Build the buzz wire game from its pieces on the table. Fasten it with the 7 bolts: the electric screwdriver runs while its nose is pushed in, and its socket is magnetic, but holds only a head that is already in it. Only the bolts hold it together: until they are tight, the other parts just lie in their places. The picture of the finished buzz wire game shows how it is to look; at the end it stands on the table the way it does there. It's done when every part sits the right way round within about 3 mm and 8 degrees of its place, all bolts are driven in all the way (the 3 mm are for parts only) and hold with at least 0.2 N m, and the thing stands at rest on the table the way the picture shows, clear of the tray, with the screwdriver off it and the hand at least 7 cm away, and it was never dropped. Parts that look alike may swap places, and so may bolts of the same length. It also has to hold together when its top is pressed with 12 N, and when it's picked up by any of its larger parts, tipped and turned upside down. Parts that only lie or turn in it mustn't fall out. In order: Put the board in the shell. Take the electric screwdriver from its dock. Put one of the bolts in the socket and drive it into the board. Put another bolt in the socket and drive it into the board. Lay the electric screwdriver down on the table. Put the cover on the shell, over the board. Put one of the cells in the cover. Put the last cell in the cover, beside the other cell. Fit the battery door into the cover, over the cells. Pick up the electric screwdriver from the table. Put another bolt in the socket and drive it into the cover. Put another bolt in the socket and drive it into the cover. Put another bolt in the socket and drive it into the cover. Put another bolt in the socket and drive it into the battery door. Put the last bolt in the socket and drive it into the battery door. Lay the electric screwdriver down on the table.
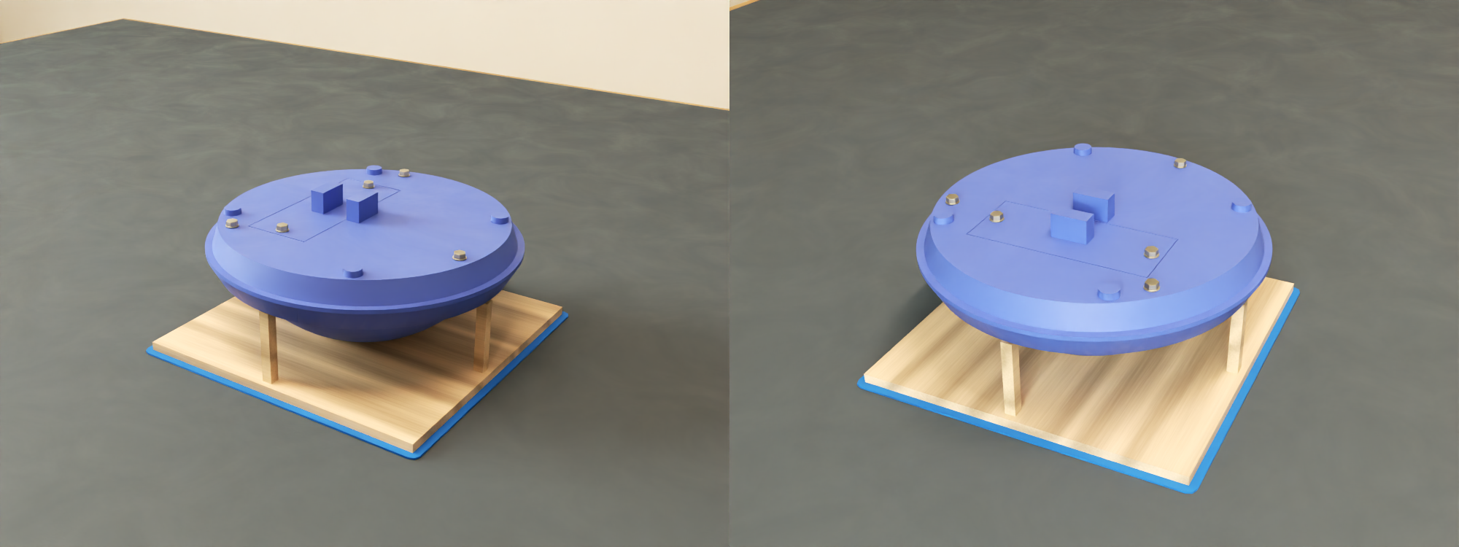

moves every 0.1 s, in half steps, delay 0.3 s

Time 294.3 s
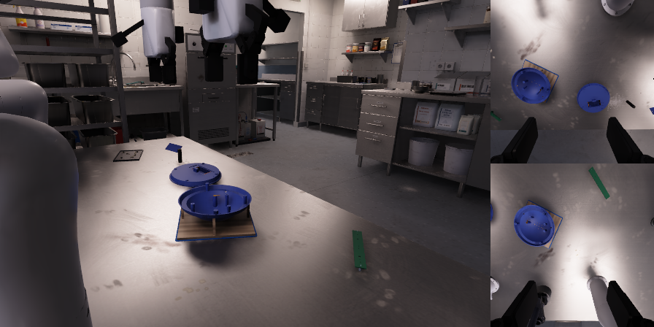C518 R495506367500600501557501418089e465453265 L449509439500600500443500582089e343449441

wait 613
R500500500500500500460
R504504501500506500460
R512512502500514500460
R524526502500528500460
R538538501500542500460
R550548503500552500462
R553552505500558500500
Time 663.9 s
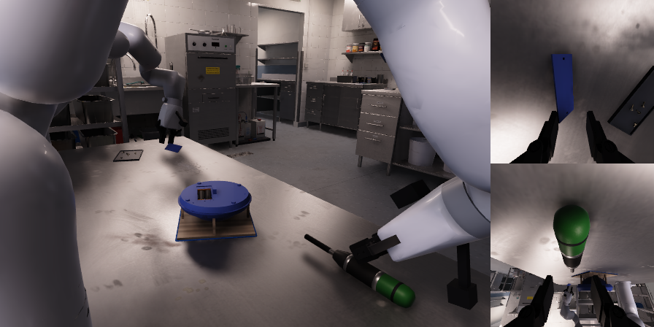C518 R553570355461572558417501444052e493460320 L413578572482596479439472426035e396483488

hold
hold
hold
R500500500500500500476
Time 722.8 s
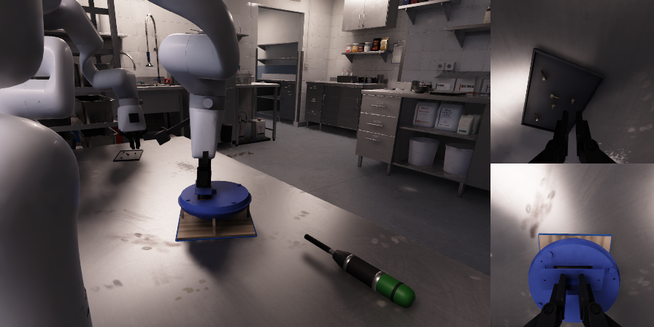C518 R477562407493600495485504599017e460450320 L387577545510598484583501556010e360456471

R498508499
hold
R500500503
R499500504
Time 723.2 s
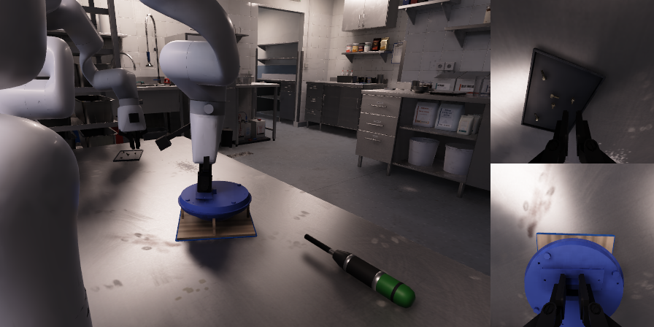C518 R477564407493600494484504599017e460450321 L387577545510598484583501556010e360456471

R500500503
R502502501504500501500
R503502500506500499500
R503502500506500499500
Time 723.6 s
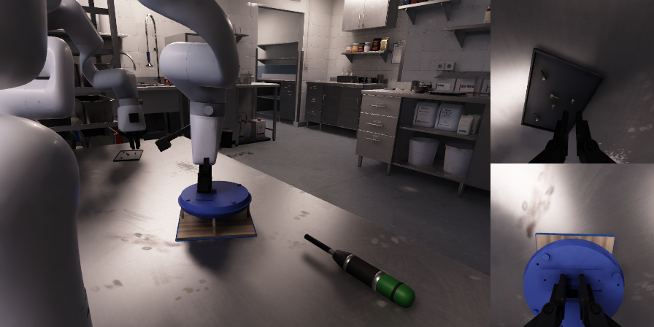C518 R477565407493600494484504599017e460450322 L387577545510598484583501556010e360456471

hold
R503500500
R502502501500500497500
R502502501502500494500
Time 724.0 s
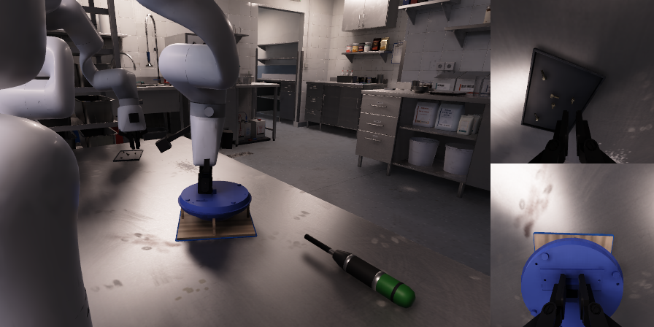C518 R478565407493600498484501599017e460450320 L387577545510598484583501556010e360456471

R499504502502500491500
R497504500502500491500
R497504500501500493500
R498502499
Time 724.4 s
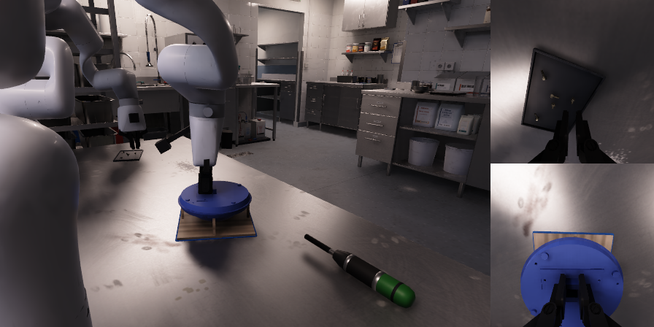C518 R478565407495600498484501599017e460450320 L387577545510598484583501556010e360456471

R498502499
hold
R498502499
hold
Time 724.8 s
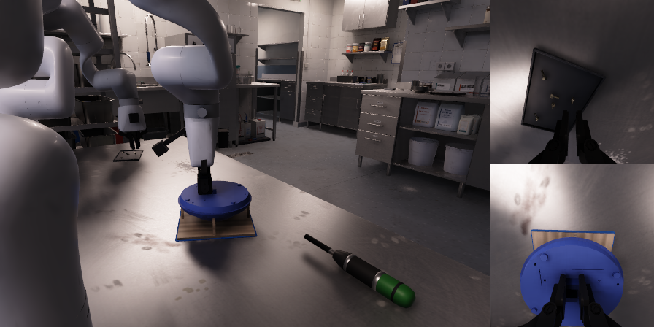C518 R477565407500600499484501599017e460449319 L387577545510598484583501556010e360456471

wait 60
R500502500501500498515
R500502500501500498511
R500502500500500500500
hold
R500494503
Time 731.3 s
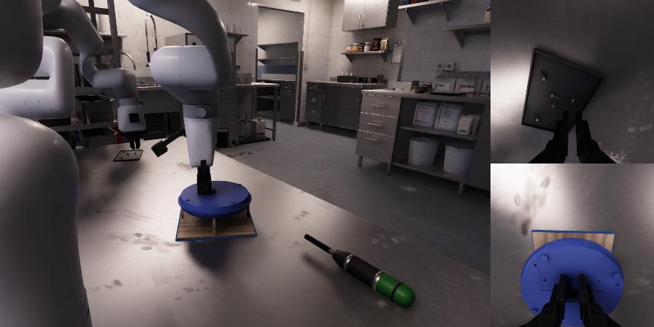C518 R477566407501600499484501599018e460449319 L387577545510598484583501556010e360456471

R502482501
R507466501500496500528
R524460502500486500500
R541464501500478500500
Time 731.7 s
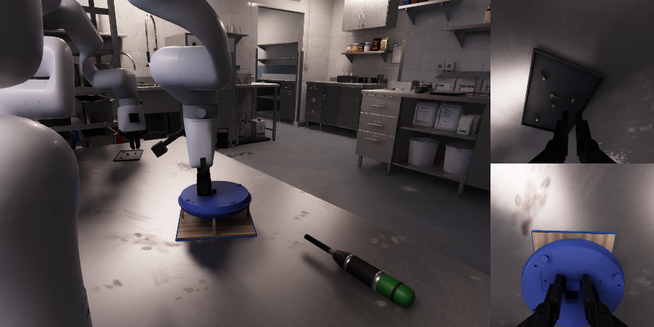C518 R477565407501600499484501599028e460449319 L387577545510598484583501556010e360456471

R555472499500470500500
R562476500500464500500
R564480501500464500500
R565482500500464500500
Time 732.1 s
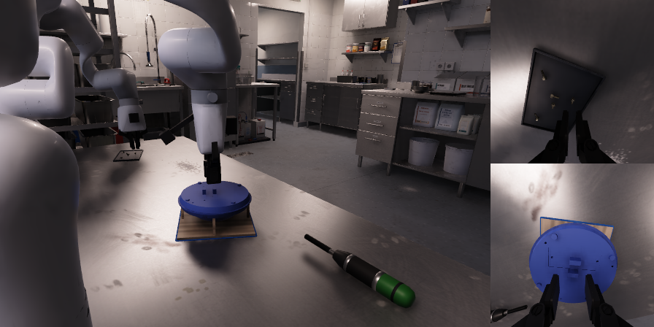C518 R484557407501600500472501596041e460448316 L387577545510598484583501556010e360456471

R562486494500464500500
R563486490500464500500
R562488484501464498500
R561490480503464497500
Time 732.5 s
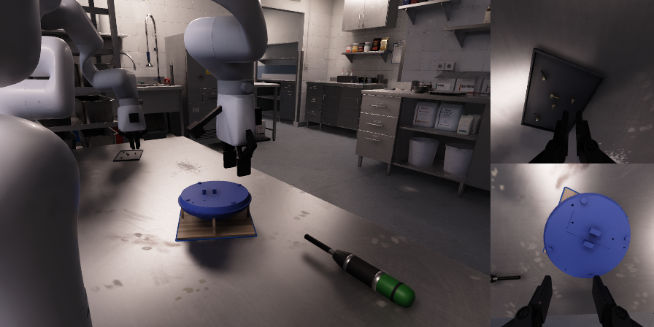C518 R498553407501600500446501584056e462449316 L387577545510598484583501556010e360456471

R560490477504462498500
R559494473504464498500
R558500468503464497500
R554502467504464498500
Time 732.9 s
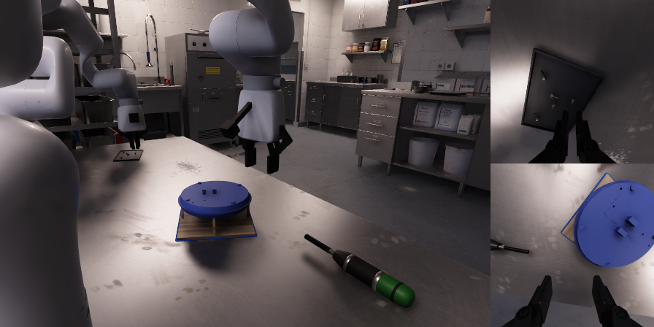C518 R513550403502600502423500563056e465449315 L387577545510598484583501556010e360456471

R555500462505464497500
R555500460507466498500
R552502460510464498500
R550504456511466496500
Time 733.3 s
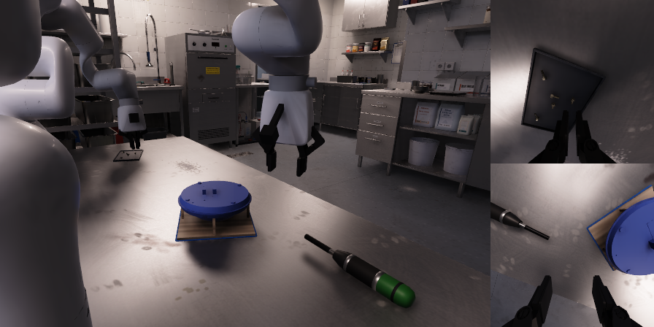C518 R525550395503600506408501540056e466448312 L387577545510598484583501556010e360456471

R543504458514466496500
R539506457515466497500
R537510455517466498500
R533506460520468501500
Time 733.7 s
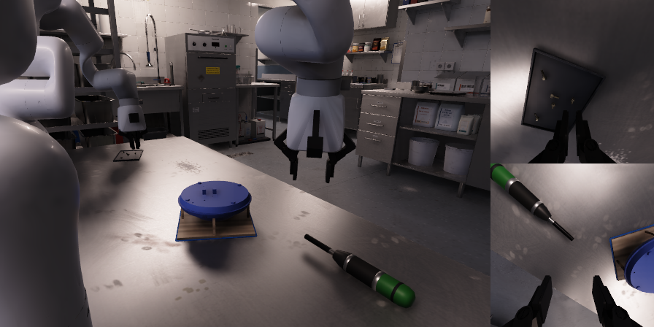C518 R535551387503599514402501518056e467448309 L387577545510598484583501556010e360456471

R530508458522470502500
R526510456523472504500
R521512460523472504500
R522510458525472505500
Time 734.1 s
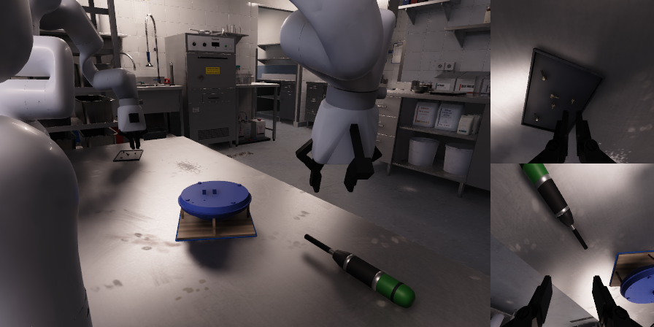C518 R544552376498596529400500490056e468447306 L387577545510598484583501556010e360456471

R518510463525472508500
R516512462526474509500e529510522
R514512462525474511500
R514514462525474511500
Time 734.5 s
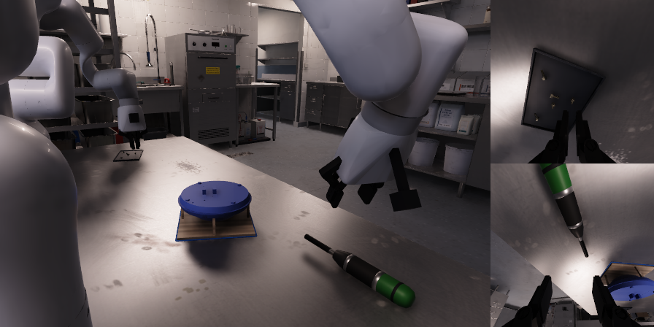C518 R548555369488590542404500472056e470448306 L387577545510598484583501556010e360456471

R515518460524474512500
R514526462521476512500
R510540472517482511500
R505552481511488509500
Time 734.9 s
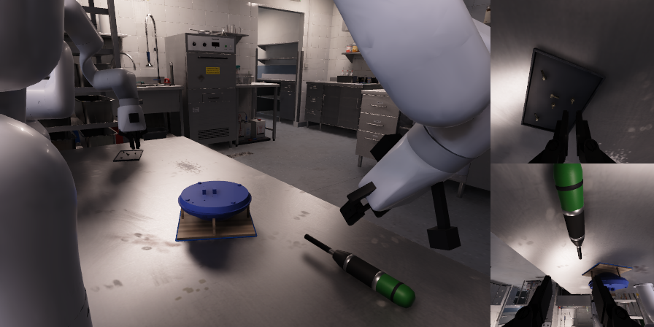C518 R551558359470578555412501452056e481452312 L387577545510598484583501556010e360456471

R501544493
R501526498
R500512500
hold
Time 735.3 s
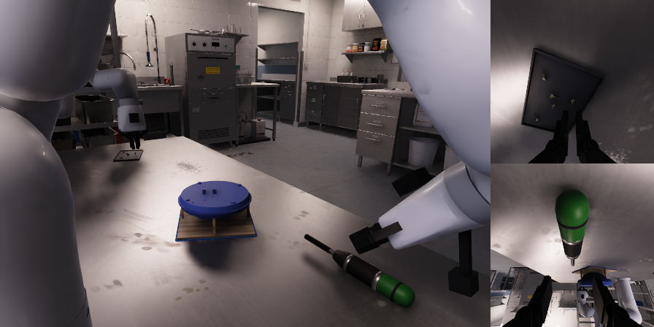C518 R553567355460571558418500443056e491458317 L387577545509598484583501556010e360456471

hold
hold
hold
hold
hold
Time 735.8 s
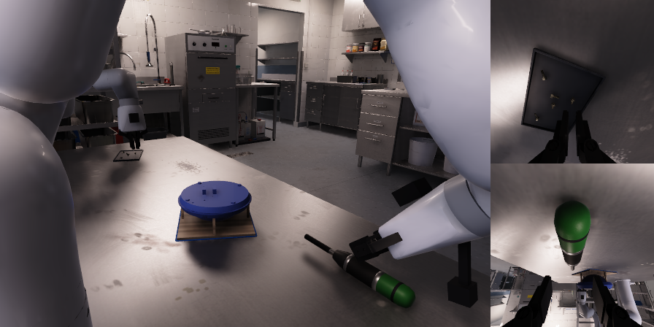C518 R553569355460571558417500444056e493459318 L387577545510598484583501556010e360456471

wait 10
R500506500
R500516500
R500526500
R500526500
R500524500
R500524500
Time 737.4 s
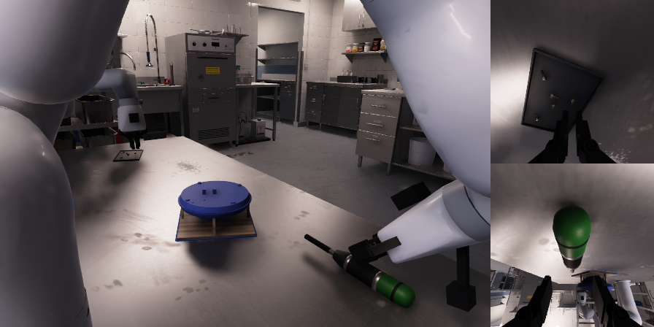C518 R553572355460571558418500443056e494460318 L387577545510598484583501556010e360456471

R500524500
R498522499
R498522499
R501518498
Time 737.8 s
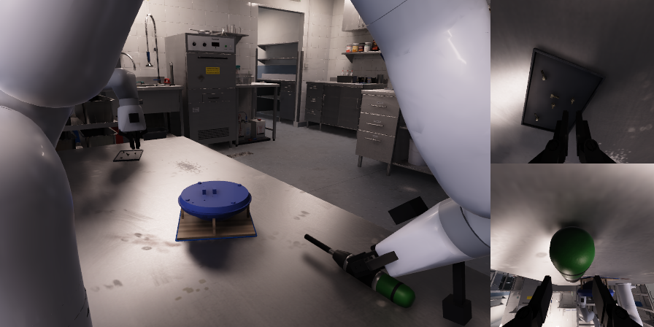C518 R553577355460571558418500443056e497462320 L387577545510598484583501556010e360456471

R500514500
R502506501
hold
hold
